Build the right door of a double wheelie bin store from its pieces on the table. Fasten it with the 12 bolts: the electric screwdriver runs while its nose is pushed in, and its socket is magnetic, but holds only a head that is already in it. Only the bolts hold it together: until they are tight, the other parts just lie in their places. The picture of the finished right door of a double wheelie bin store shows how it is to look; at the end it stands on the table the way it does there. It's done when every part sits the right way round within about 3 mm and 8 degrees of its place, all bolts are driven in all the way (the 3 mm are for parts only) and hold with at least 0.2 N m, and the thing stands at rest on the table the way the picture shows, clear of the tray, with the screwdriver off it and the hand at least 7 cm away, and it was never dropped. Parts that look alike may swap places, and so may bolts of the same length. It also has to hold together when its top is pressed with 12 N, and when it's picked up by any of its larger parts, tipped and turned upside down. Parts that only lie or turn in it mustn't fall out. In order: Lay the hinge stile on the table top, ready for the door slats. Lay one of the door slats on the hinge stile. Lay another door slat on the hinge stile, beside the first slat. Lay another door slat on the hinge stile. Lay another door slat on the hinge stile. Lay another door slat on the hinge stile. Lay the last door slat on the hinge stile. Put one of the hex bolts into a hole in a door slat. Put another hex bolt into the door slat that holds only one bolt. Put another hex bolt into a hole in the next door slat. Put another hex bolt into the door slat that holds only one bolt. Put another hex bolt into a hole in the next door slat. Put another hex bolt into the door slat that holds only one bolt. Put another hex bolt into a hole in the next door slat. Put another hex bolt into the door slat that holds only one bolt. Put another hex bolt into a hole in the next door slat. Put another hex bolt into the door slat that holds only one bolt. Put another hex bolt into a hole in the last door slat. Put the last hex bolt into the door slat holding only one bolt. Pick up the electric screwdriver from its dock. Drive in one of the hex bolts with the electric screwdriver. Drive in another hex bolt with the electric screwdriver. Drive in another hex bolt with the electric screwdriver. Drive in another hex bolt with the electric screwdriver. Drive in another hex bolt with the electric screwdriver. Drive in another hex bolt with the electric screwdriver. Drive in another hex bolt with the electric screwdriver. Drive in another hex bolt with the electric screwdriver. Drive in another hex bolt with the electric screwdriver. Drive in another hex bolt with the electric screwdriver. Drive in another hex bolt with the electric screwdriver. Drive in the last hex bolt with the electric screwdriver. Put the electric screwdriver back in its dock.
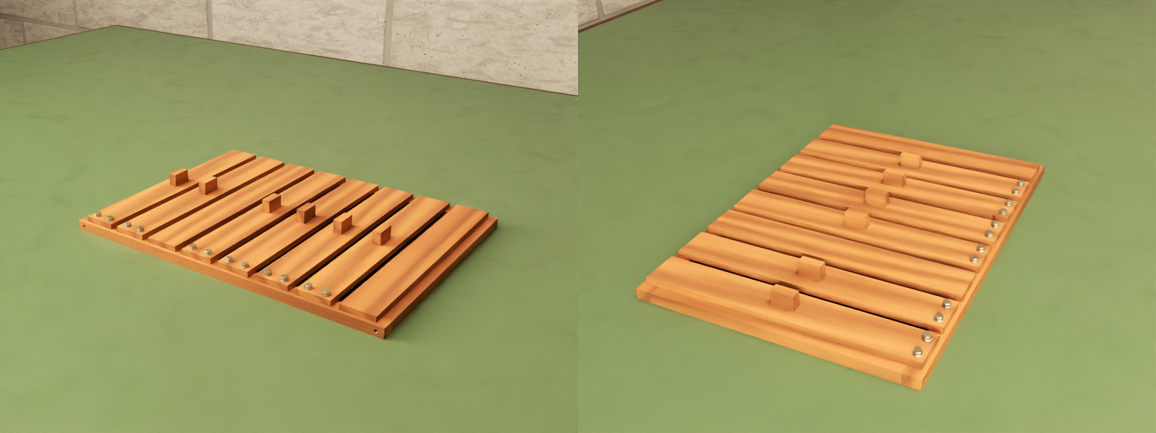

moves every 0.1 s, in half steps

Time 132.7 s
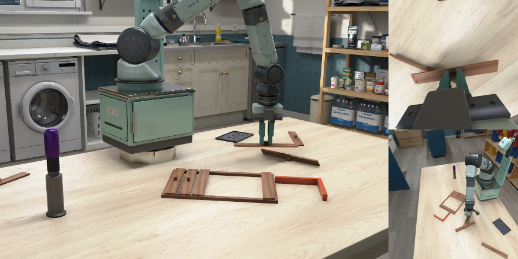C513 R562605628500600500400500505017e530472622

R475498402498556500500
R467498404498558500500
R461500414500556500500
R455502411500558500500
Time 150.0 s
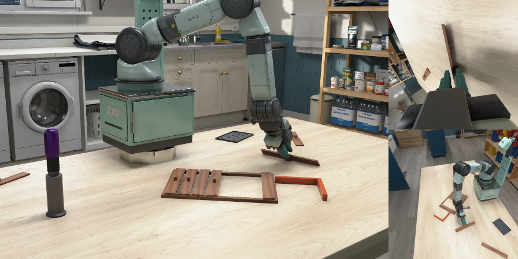C513 R580613628542574552453567442015e535490601

R507516512
R508510508
R506506504
R502504502
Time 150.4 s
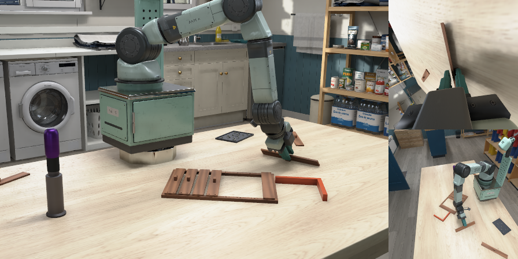C513 R582615630542574552454567442015e536493602

R500502502
hold
R500500500500500500496
hold
R500500500500500500496
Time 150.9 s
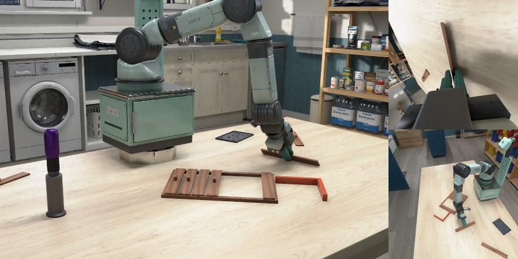C513 R582615630542574552454567442011e536493602

R500500500500500502497
hold
R500500500500500500497
hold
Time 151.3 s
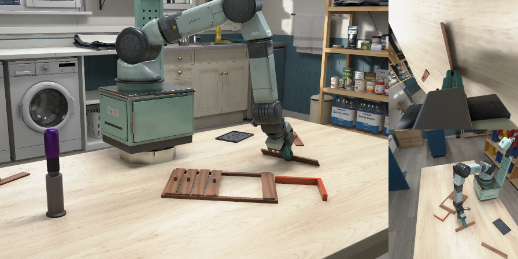C513 R582615630542575552453567442004e536493602

hold
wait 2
R500500500500500500506
hold
hold
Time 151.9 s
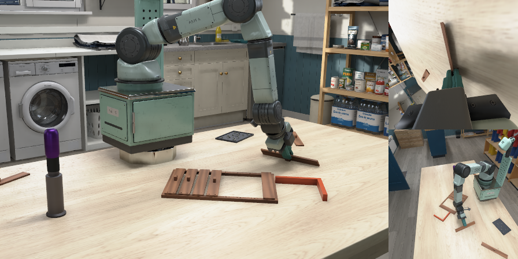C513 R582615630542574552453567442004e536493602

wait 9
R500494500
R500486500
R500474500496500502500
R498468500488500503500
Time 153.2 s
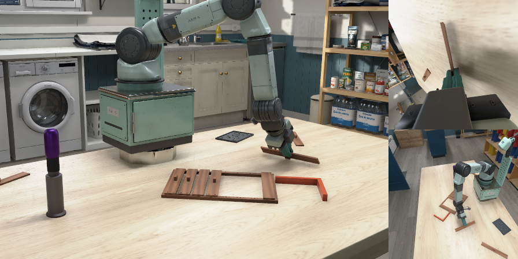C513 R582612630542575551453566441004e535490603

R496470500474498507500e495444556
R494478500457496512500
R490484499447496515500
R486486497441496519500
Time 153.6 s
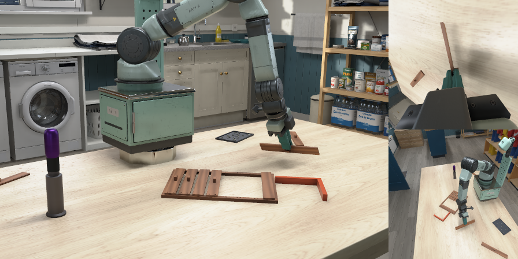C513 R580607630535589528450543425004e534478618

R486488497443496519500e489468551
R492488496447496515500
R492486496447494517500
R488484499445494521500
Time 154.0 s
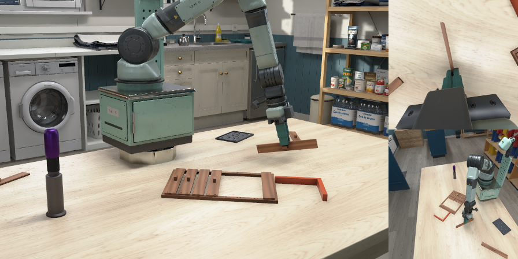C513 R578604629523597490451503413004e532473626

R484486501441492525500
R484490505442490527500
R482498505442490531500
R482508507444490533500
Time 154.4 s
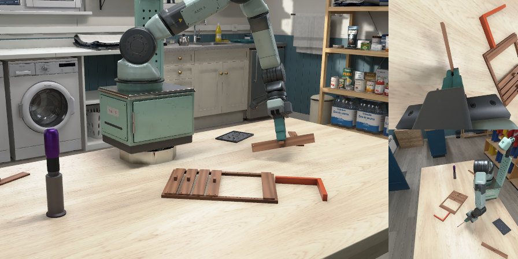C513 R575602630507587450461456419004e537480641

R481520509450490535500
R477534511452490541500e534604564
R479542511460492538500
R487542513470494528500
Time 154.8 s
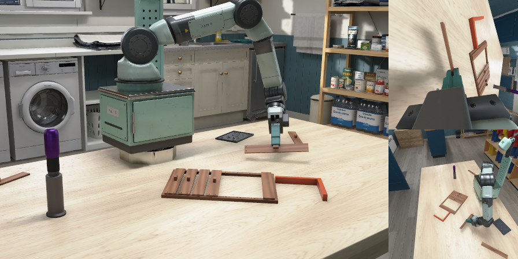C513 R571609632490564423483423438004e543500654

R493536510483494519500
R498528504494498508500
R500520500498500502500
R500514500
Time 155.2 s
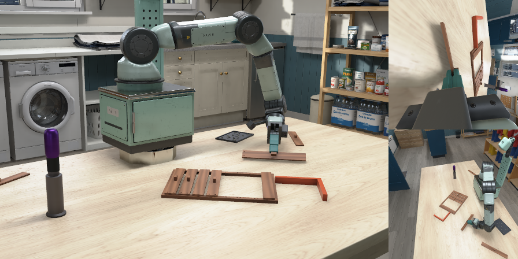C513 R570615633486556418491417445004e545511659

R500508500
hold
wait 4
R500500500500500500514
R500500500500500500508
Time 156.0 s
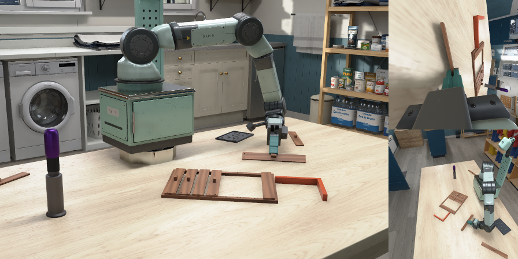C513 R570616633486556418491417445004e545512659

hold
hold
R500500502500500500496
R500500500
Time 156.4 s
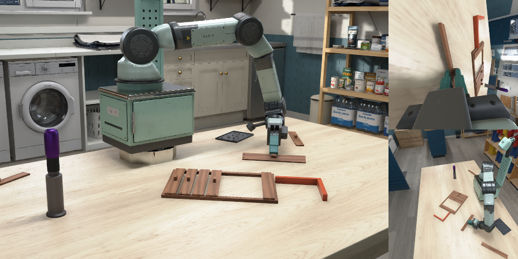C513 R570616633486556418491417445012e545512659

hold
hold
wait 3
R500500500500500500503
hold
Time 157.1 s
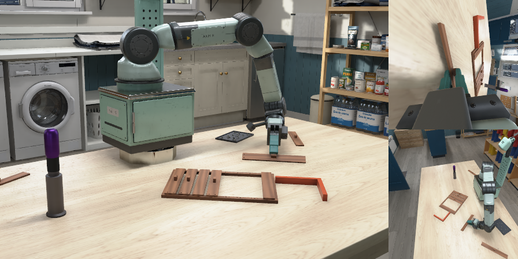C513 R570616633486556418491417445014e545512659

hold
R500500500500500500496
hold
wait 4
R500500500500500500503
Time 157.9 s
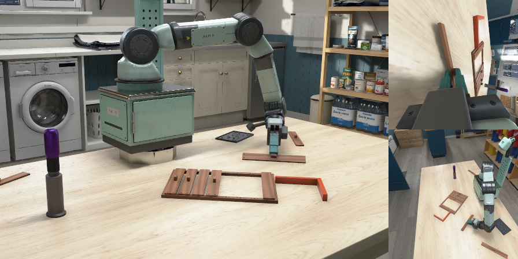C513 R570616633486556418491417445013e545512659

R500500502
R502500506
R501500512500500500496
R501500518
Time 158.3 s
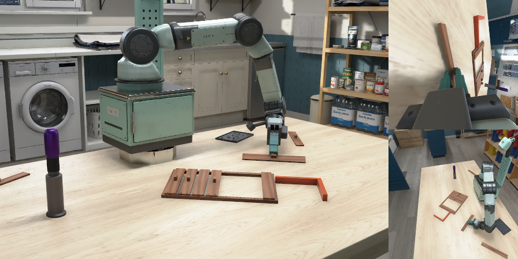C513 R570616635486556418491417445012e545512659

R503496522500500500506
R503486522
R503478518502504498520
R501470512508512498500
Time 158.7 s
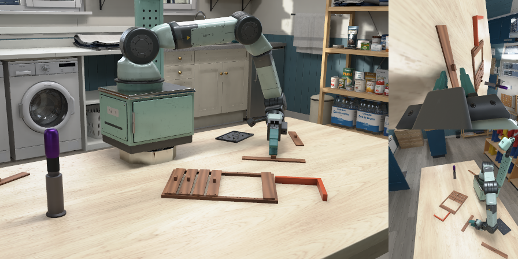C513 R570613639485557419490418444032e544511661

R498466504514524497500
R492470498523538491500
R490478495527546487500e504458426
R490484493529552486500
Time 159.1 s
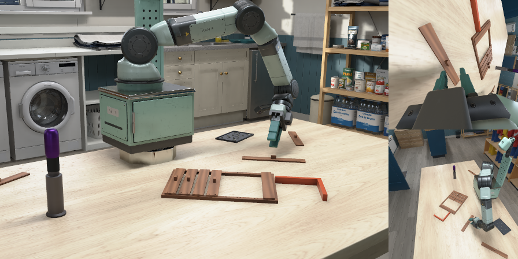C513 R569607639468571437467430437032e545502650

R492488494529554484500
R494494494527554479500
R496500494525556475500
R498502492524554473500
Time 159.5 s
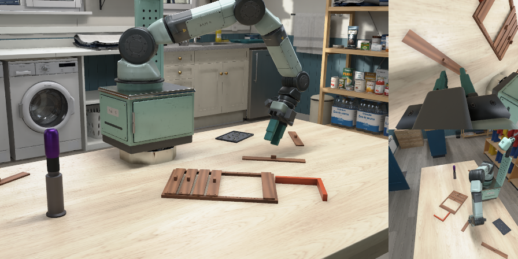C513 R568605637462587468432450446032e543494634

R501504490520554473500
R503508490516554471500
R503512490514554469500
R505512488510554467500
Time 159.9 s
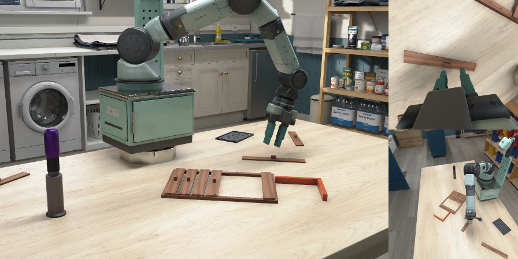C513 R568607635475597493406474476032e539486623

R505514488506552466500
R503514488504550468500
R503512488502544472500
R502508492499530480500
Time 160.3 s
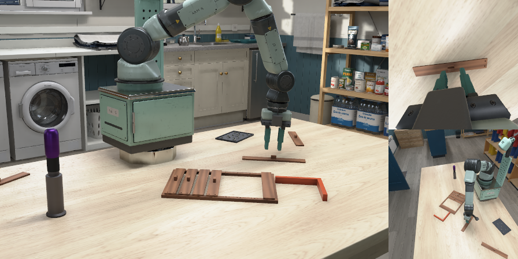C513 R569610633496600500401497510032e535480622

R502506494499518488500
R502502496500508496500
R500500500
hold
hold
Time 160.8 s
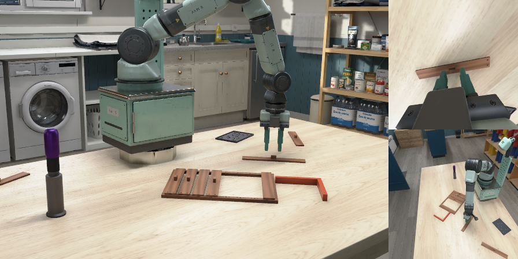C513 R569611632500600500401500516032e535479624

hold
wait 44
R502504500500500500496
R504512502
R504520502
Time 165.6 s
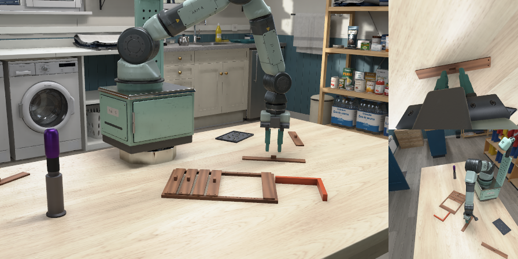C513 R570612632500600500401500516028e536480624

R504528502500498500500
R504528502
R502520500
R500510498
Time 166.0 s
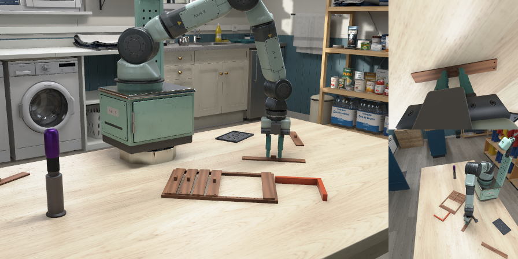C513 R570617633500600500401500515028e538484625

hold
R500502500
R500500500500500500494
R500500500
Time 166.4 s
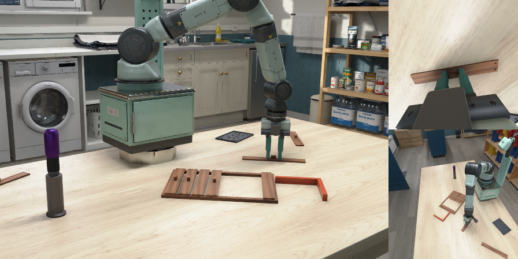C513 R570618633500600500401500515025e539485625

hold
R500500500500500500494
hold
R500500500500500500494
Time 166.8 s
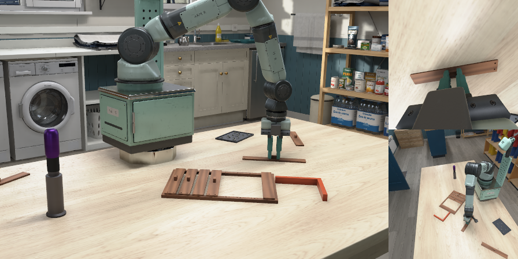C513 R570618633500600500401500515017e539485625

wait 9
R500498500
R500492502
R500484500e492488492
R496470494500496500500
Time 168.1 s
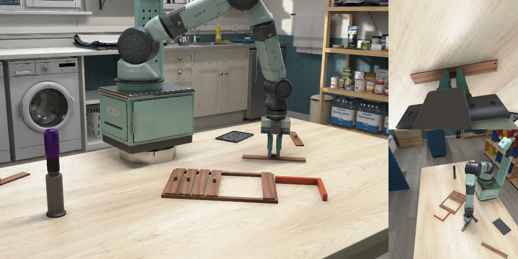C513 R570616633500600500401500515017e538483624

R489460483500488500500
R478458469500474500500
R465462452500462500500
R454468433500448500500
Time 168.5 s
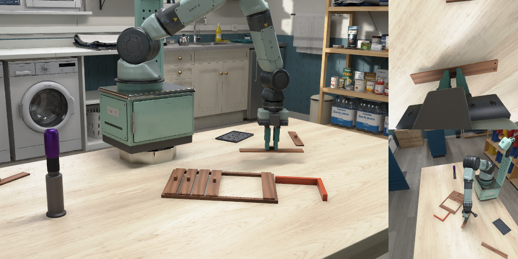C513 R566607626500600500400500496017e532475618

R446478421500442502500
R446488419500442502500
R445496415500440502500e455492417
R445498415500440500500
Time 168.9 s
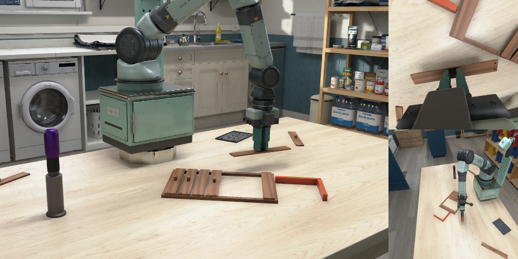C513 R554604608500600500412500453017e522471601

R445500413500442500500
R445498415500442502500
R445500417500444502500
R445506417500444500500
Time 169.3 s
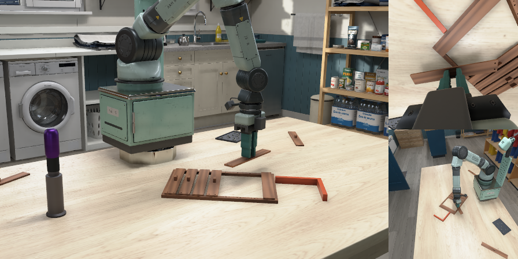C513 R542604589500600500441499420017e510471585

R447512417500444500500
R446516419498446500500e438520434
R446522423498450500500
R459526444500464500500
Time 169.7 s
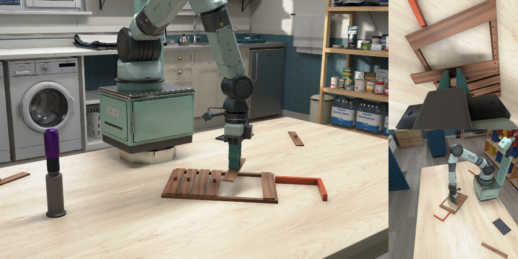C513 R530607571500600499478499402017e496475570

R476524467500476502500
R491518483
R496514496498496500500
R500506500
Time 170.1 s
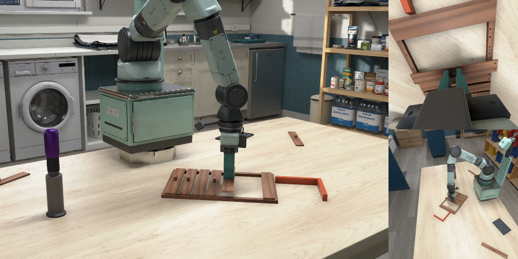C513 R526612567500600499489499401017e495478566

hold
R500500500
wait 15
R500504502502500500500
R498510504
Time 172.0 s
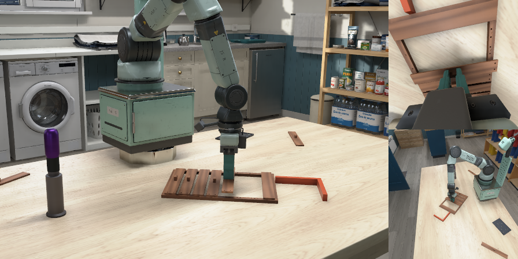C513 R526612567500600499489499401017e495479566

R498512504
R498510502500500502500
R500508500
R500506500
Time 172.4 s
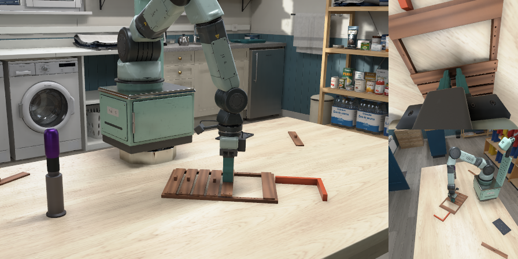C513 R526615567499600500489499401017e497481566

R500506500
R500504502
R500502502
hold
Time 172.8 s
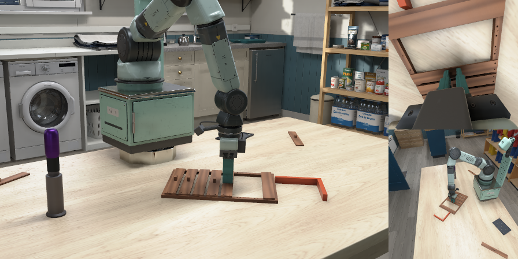C513 R526615568499600500489499401017e497481566

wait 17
R500502500500500500514
R500502500500500500511
hold
hold
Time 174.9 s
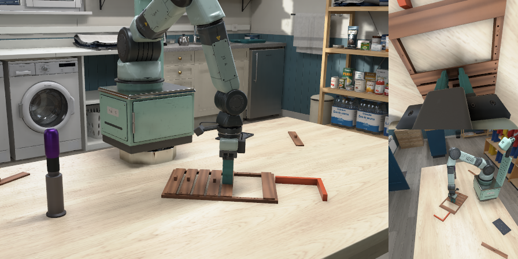C513 R526616568499600500489500401028e498481566

hold
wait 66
R500494500
R500488500
R504478500
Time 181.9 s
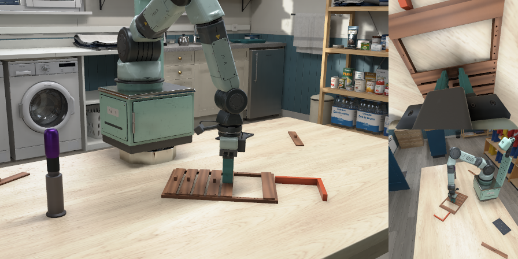C513 R526614568499600500489499401028e497480566

R510466503500500500504
R529466512
R555472521
R576482530
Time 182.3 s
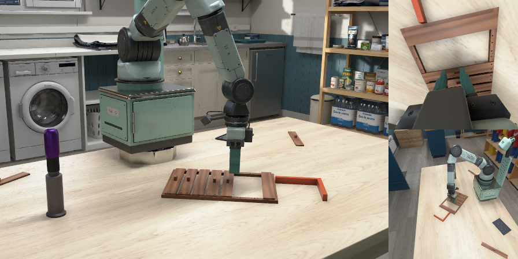C513 R533608570499600499489499401032e496477568

R586488539500498500500e539516514
R588494547
R587496553
R583498559500498498500
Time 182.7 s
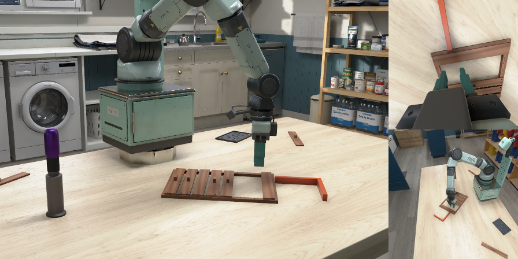C513 R552606580499600499490499401032e507480573

R579496560
R576496566
R576498570500498500500e550526533
R574500572
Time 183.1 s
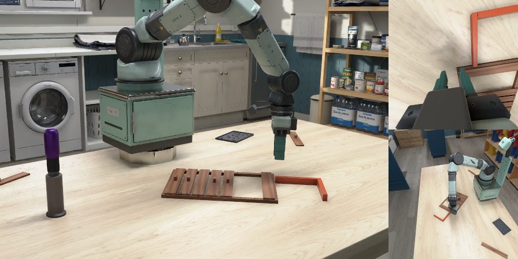C513 R569605595499600499491499400032e518485581

R570502572
R566500576
R563498584500498498500
R555498587
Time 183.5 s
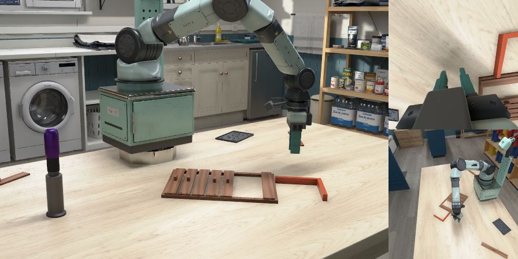C513 R583605612500600499492499400032e529490591

R553498591
R547500591502498500500e537526552
R543502593
R539502590
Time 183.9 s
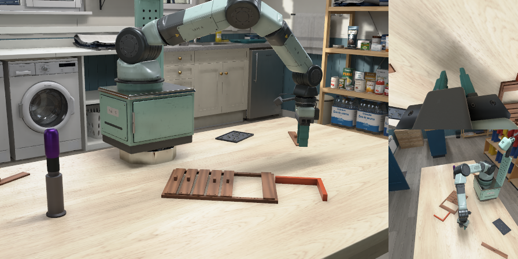C513 R594605632499600500493500400032e538495604

R535500592
R533500594500498498500
R529500594e525526561
R525500592
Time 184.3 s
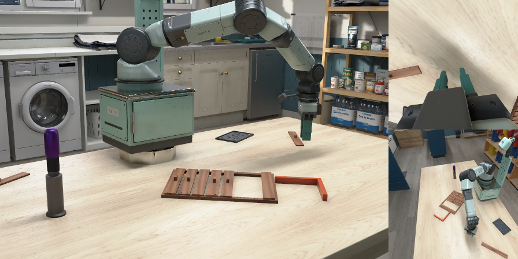C513 R601605652500600500493500400032e543500618

R523500597
R518502599500498500500
R514504603
R510506605
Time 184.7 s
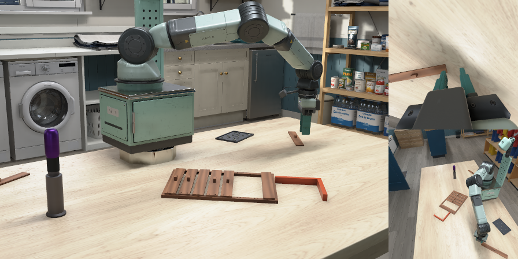C513 R605606674500600500494500400032e547507634

R506510607
R501518598500498498500
R495524594
R494520576
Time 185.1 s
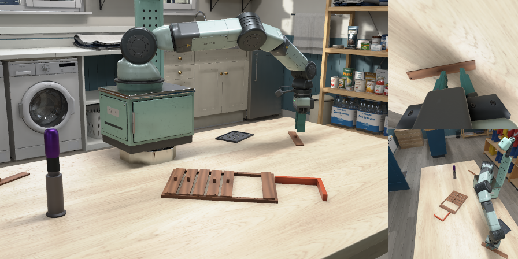C513 R605609696500600500495500400032e547515652

R495512548e496530534
R499506524
hold
R500500502
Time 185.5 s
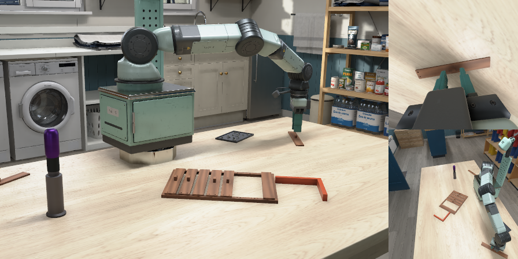C513 R604611703500600500495500400032e546519656

hold
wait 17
R500500500500500500496
R500506502
R498512502
